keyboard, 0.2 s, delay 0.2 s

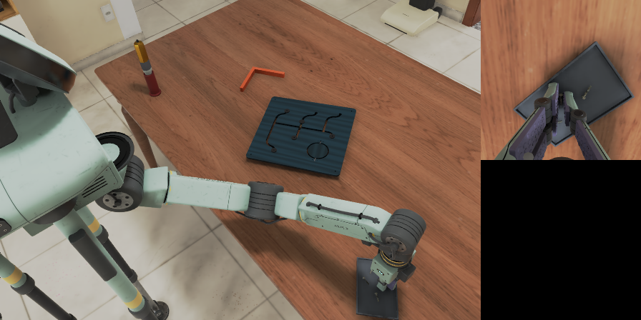R 246 994 420, 1 100 0, -78 0 -63, 6. Base. Camera 1014, -8 76 65, 99 11 0

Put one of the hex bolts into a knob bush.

> r12 w1 x1
